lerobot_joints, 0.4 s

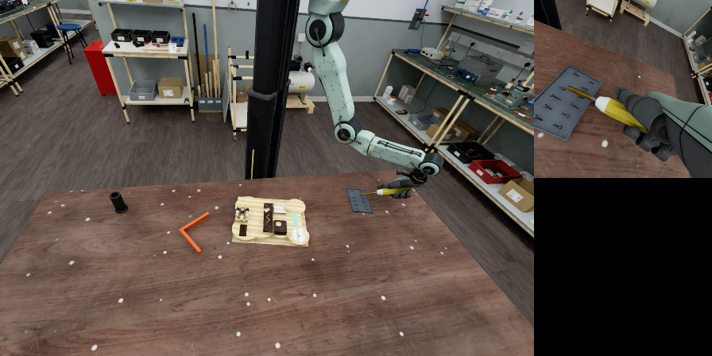R joints 10 26 71 11 -103 -112, 600 -84 795, 8 -41 -91, -23 88 -42, 0, tips 80 115 95, 29 41 87, 7 39 70, -16 37 60. Torso joints 686. Base. Camera 347 -1039 1592, -28 68 -68, 89 45 9
{"j1.pos": 9.8, "j2.pos": 26.3, "j3.pos": 70.5, "j4.pos": 11.3, "j5.pos": -103.2, "j6.pos": -111.9, "grip.pos": 0, "thumb_x.pos": 79.6, "thumb_y.pos": 114.7, "thumb_z.pos": 94.9, "index_x.pos": 28.6, "index_y.pos": 41.3, "index_z.pos": 86.6, "middle_x.pos": 6.5, "middle_y.pos": 39.0, "middle_z.pos": 69.6, "ring_x.pos": -15.6, "ring_y.pos": 37.0, "ring_z.pos": 59.9, "t1.pos": 685.6, "forward.pos": 0.0, "left.pos": 0.0, "turn_left.pos": 0.0}

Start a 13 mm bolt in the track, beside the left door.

{"j1.pos": 9.5, "j2.pos": 27.2, "j3.pos": 66.1, "j4.pos": 11.5, "j5.pos": -100.4, "j6.pos": -112.7, "grip.pos": 0, "thumb_x.pos": 78.7, "thumb_y.pos": 114.0, "thumb_z.pos": 95.6, "index_x.pos": 28.2, "index_y.pos": 42.1, "index_z.pos": 84.2, "middle_x.pos": 6.4, "middle_y.pos": 42.4, "middle_z.pos": 68.5, "ring_x.pos": -15.9, "ring_y.pos": 41.8, "ring_z.pos": 58.5, "t1.pos": 685.7, "forward.pos": 0.0, "left.pos": 0.0, "turn_left.pos": 0.0}
